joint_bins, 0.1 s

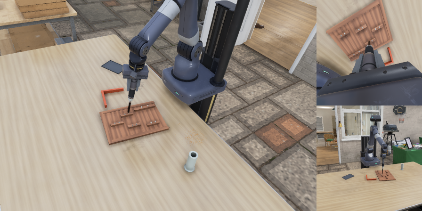R joints -13 23 102 -7 50 -52, 447 70 963, 11 -7 -99, 93 -34 12, 30. Torso joints 500. Base. Camera 844 817 1641, -44 -59 -68, -84 54 8

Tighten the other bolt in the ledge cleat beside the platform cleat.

133 131 123 136 134 119 2 128 128 128 128
